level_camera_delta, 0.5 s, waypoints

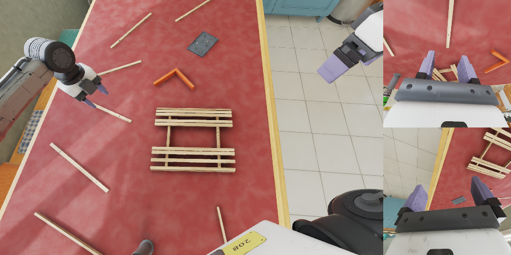R 325 274 249, 0 100 0, -90 0 -44, 94. L -321 483 298, 11 99 -6, 52 -1 85, 50. Base. Head -26 69. Camera 636, 0 93 36, 100 0 0

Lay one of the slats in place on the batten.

R500502501 L465548514498487498500 B500500500
